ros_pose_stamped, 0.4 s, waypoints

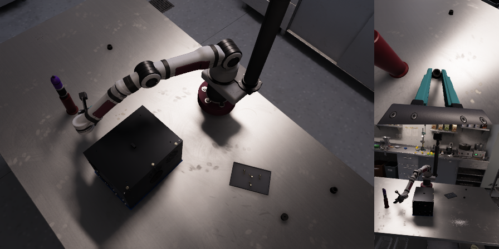R 420 -295 16, -42 -58 -70, -82 58 1, 23. Camera 618 413 1078, -35 -33 -88, -73 68 4
pose: {position: {x: 0.4196, y: -0.2954, z: 0.0159}, orientation: {x: 0.425, y: -0.819, z: 0.174, w: 0.344}}
gripper: {position: 0.0232}

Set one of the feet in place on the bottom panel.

pose: {position: {x: 0.4749, y: -0.2222, z: 0.1200}, orientation: {x: 0.550, y: -0.806, z: 0.121, w: 0.184}}
gripper: {position: 0.0010}
